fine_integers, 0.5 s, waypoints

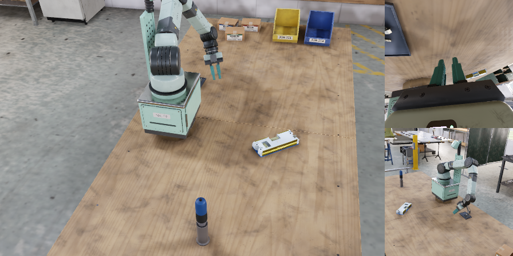R 118 360 70, 30 -49 -82, 93 35 13, 20. Camera 523 -1309 1183, -24 72 -65, 96 27 -5
11766,36049,7010,14941,20776,-3137,1957

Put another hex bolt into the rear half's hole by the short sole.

-1958,41791,5220,10443,21599,-4354,1957
